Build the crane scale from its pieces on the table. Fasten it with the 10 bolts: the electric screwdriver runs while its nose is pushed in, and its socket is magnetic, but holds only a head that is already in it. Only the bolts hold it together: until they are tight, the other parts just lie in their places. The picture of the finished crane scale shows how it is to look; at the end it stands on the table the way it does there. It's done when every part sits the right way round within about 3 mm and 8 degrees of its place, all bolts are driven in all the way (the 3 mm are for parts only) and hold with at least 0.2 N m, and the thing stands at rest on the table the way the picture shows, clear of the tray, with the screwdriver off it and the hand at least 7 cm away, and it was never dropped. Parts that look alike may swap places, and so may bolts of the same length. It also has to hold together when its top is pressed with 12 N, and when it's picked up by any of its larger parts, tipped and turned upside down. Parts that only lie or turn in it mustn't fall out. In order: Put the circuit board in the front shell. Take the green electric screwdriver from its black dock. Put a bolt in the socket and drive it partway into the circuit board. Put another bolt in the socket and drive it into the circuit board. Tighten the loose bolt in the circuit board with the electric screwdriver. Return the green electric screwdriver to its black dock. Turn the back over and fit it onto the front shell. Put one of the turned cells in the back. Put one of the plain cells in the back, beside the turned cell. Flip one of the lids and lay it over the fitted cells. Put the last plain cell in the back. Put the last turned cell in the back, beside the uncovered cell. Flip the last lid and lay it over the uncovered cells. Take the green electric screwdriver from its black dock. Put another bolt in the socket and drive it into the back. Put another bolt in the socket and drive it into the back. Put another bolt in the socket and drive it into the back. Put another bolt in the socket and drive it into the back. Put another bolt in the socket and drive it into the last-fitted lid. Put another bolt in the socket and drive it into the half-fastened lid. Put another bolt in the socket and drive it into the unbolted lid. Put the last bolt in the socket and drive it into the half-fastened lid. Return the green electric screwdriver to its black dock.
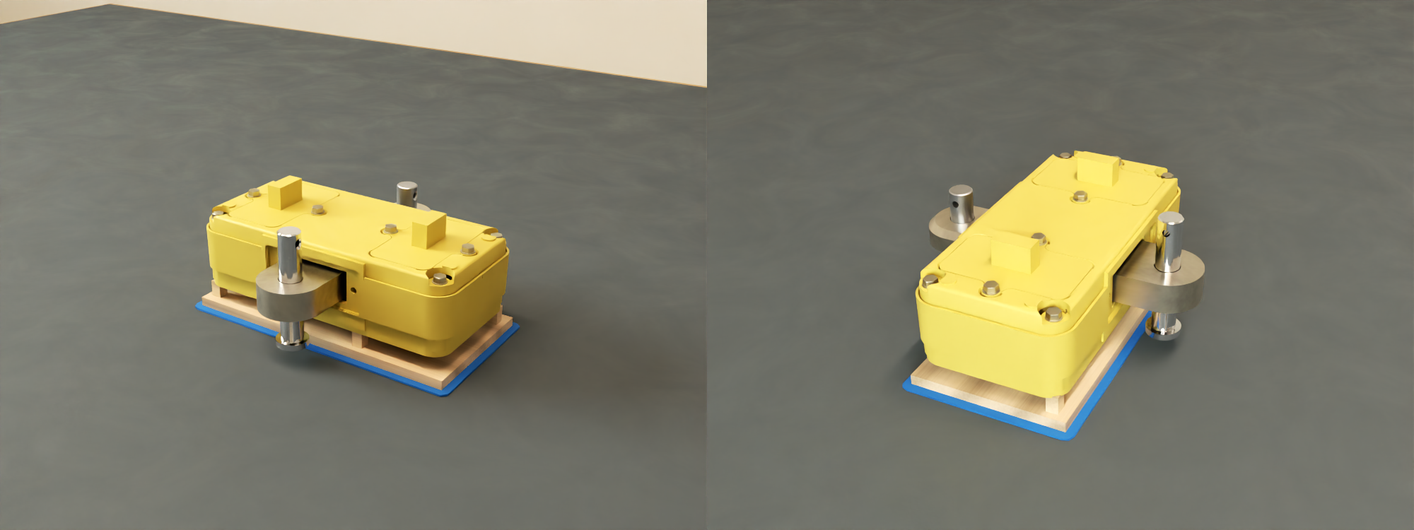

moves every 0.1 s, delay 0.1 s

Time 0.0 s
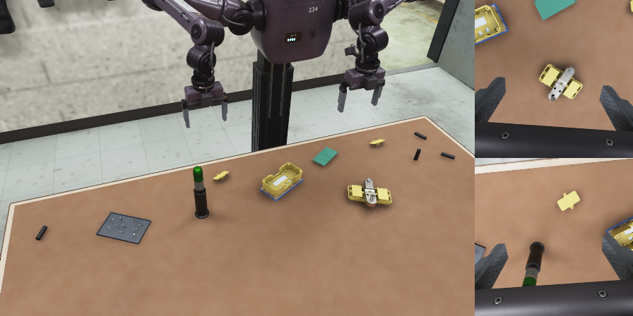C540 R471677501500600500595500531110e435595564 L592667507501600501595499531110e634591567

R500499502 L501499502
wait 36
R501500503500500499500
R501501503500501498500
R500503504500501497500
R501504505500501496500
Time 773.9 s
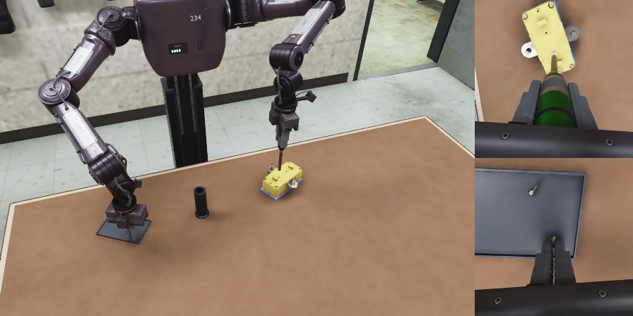C540 R414742437499600493599500487002e366646492 L532692493497600499531500405029e567600555

hold
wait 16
R500499501
R500494501 L500499502499500502500
R500487502 L499499503498500505500
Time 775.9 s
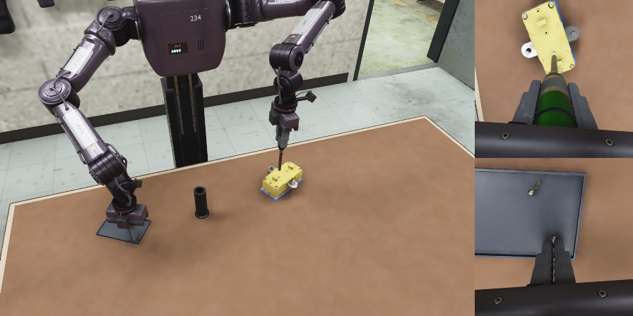C540 R414742437499600493599500487002e366646492 L532692493497600499531500405029e567600555

R501481504500496500500 L499499504498500508500
R503479506500491500500 L499499504497500510500
R508483510500481500500 L499499503497500510500
R513489514500471500500 L498499503497500510500
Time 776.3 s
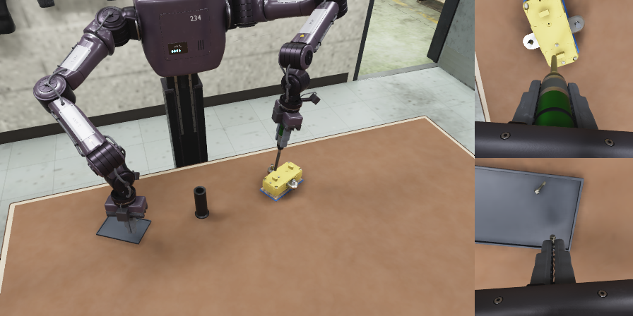C540 R415734439500600492600500498002e364643492 L531692494484599495531500405029e571602562

R516493517500466500500 L498499502496500510500
R517494518500463500500 L498499503496500510500
R518493518500462500500e503493496 L499498503497500509500
R518494518499462500500 L498497503497500510500
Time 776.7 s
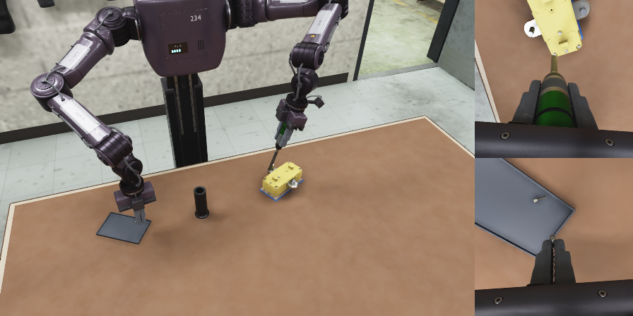C540 R422731446504600493587500549002e362642492 L531692494470595490531500405029e574606569

R517494519499462500500 L498498503497500510500
R517495520500463500500 L499499504497500510500
R517495520500462500500 L498499503496500510500
R517495519499462500500 L498500503496500510500e502504510
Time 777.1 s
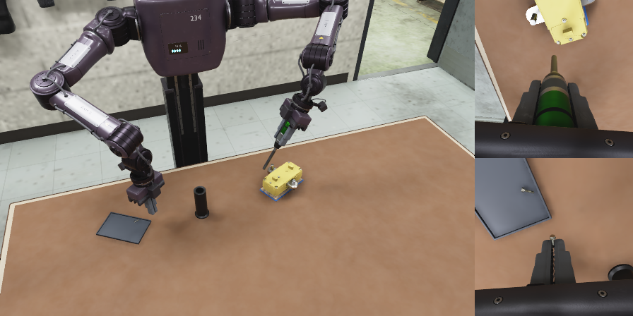C540 R430729454507600496546501589002e363639491 L530692495455588486531501405029e576610576

R517495519498463500500 L498501504497500509500
R517495519498462500500 L499501504497500509500
R516495518498462499500 L498502504497500510500
R516495518497462499500e507494495 L498501504497500510500
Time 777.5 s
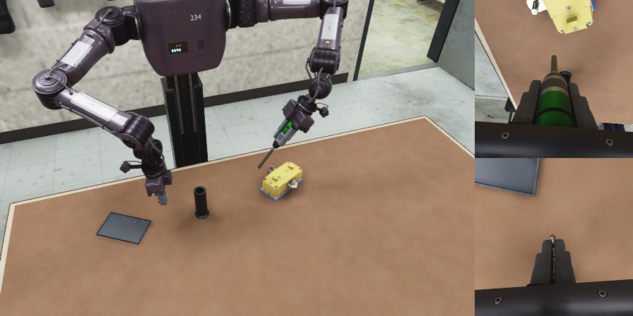C540 R438727462509600497489503599002e365638489 L529693497443580482531501405029e578612581

R516495518497463499500 L499501504497500510500
R516494519497463499500 L499502504497500510500
R516493519496462498500 L499503503496500510500
R516493518496462498500 L498503503496500510500
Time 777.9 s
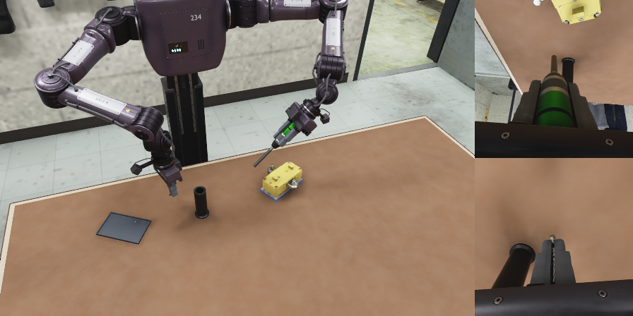C540 R445725470512599499437508577002e368636488 L529694498431569478531501405029e578616585

R516494518497463498500 L498503503497500509500
R516495518497462498500 L499503503497500509500
R517495517496462498500e514493493 L499503503497500510500
R517495516496463498500 L498503503497500509500
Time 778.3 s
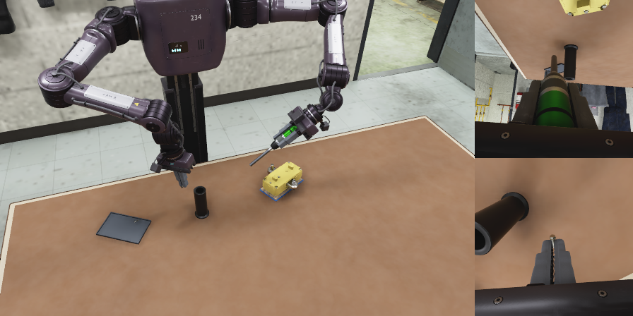C540 R453722477515599501405514529002e372634486 L529696499422557475530500405029e578619587

R517496514495463498500 L497503503497500508500
R518497511495462498500 L497503502498500507500
R519499508495462497500 L496502502498500505500
R520500506495463497500 L495501501498500504500
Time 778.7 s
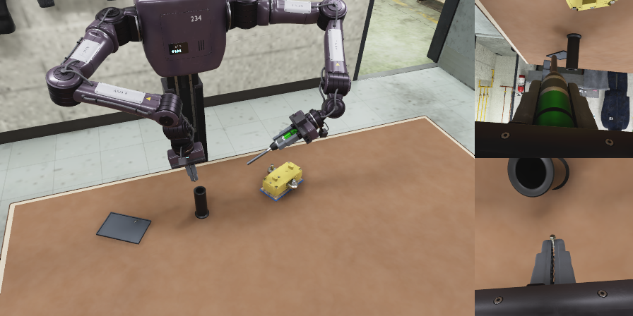C540 R462721483516599503405517472002e378632483 L528698499416547474530501405029e578622588

R521500504494463496500 L494502500
R521501503494462496500 L494502500500500501500
R521501504494463496500e522492496 L493502499
R521500504493463496500 L493502499e500499493
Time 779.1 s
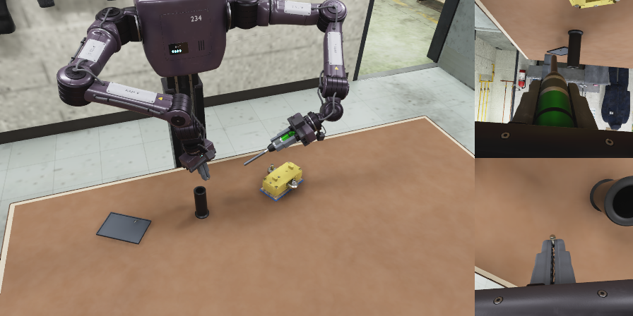C540 R471722484519598505437516424002e386630481 L526700499414544473530501405029e578623587

R521499504493463496500 L493502499
R520499504493463496500 L493501499
R520499504492463496500 L494501500
R521499504493464495500
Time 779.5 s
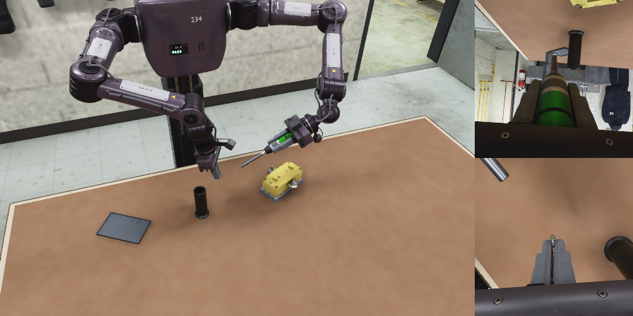C540 R481722486522597506489509401002e395627480 L524701498414544473530501405029e578623585

R520498504494470496500
R519495504495478497500
R516493504497488498500
R512493504499496500500
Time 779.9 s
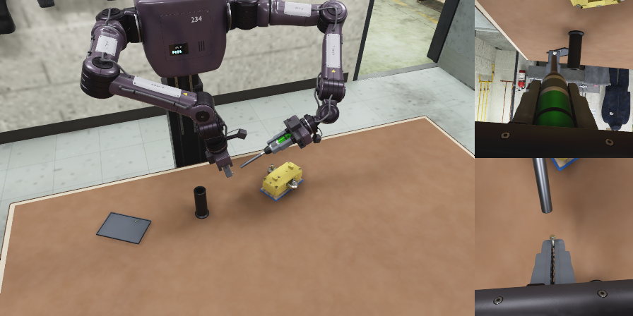C540 R490721487524597508529500404002e404624481 L523701498414544473530501405029e578623585

R506496503500499500500
R501498502
hold
hold
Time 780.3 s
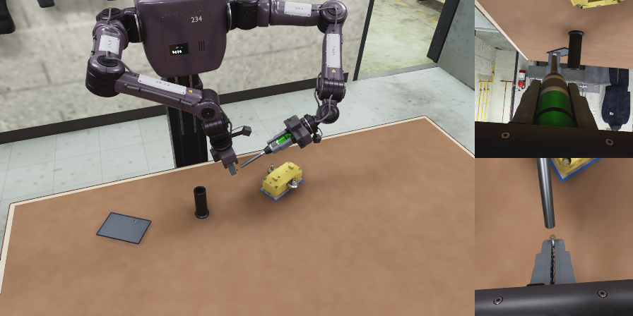C540 R493720488524597508531500405002e407623481 L524701498414544473530501405029e578623585

hold
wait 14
L497499500
L495501499
L494502498
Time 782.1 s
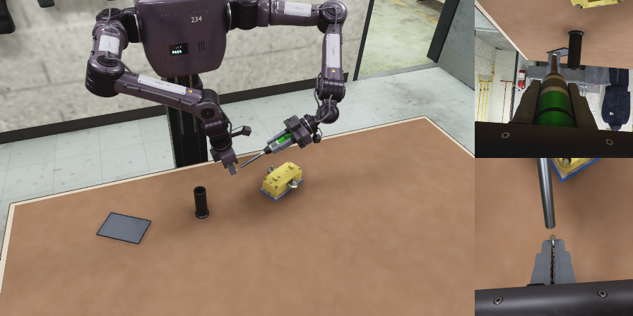C540 R493720488524597508531500405002e407623481 L523701498414544473530501405029e578623585

R499499500 L494502498
L495501499
hold
hold
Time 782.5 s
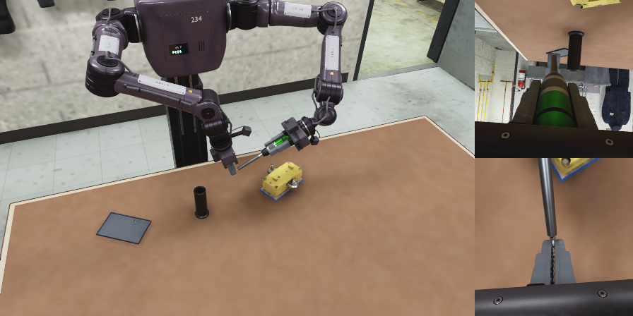C540 R493720488524597508531500405002e407623481 L521703497414544473530501405029e578624583

L499499501
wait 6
L499499502
L498500502
L497501501
